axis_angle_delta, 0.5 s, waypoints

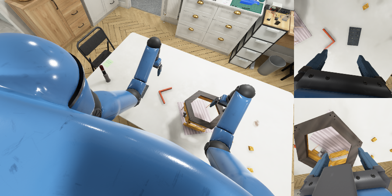R 564 -238 251, 0 0 -100, 0 -100 0, 94. L 576 273 301, -1 0 -100, 0 100 0, 94. Base. Head 30 64. Camera 85 29 976, 38 22 -90, 51 -86 0

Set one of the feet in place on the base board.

right position: -0.1 0.1 0.1; rotation: -0.49 -0.87 -0.03 0.1
left position: 0.0 0.1 0.0
base: 0.0 -0.3 0.8
